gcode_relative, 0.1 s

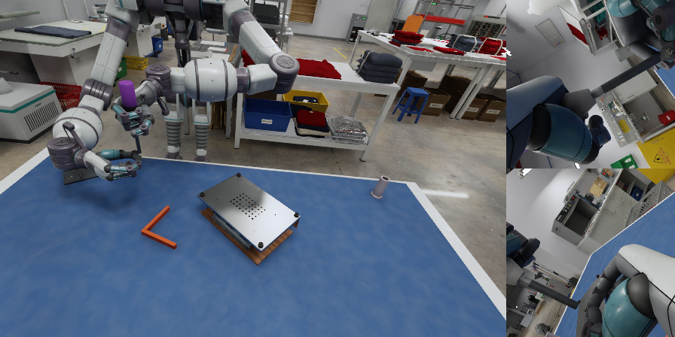R 704 66 983, -45 89 -1, 89 45 -9, 0, tips 24 49 132, 28 64 135, 9 55 83. L 762 111 1136, 81 57 -9, -58 82 1, 0, tips 48 -73 130, 29 -47 86, 8 -46 85. Base. Camera 1327 405 1461, -80 2 -60, -5 99 10

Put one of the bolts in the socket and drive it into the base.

T1 G91 G1 X-0.1 Y-1.0 Z0.6 A-1.1 B2.0 C0.6 S0.0
T2 G91 G1 X0.2 Y0.5 Z-2.5
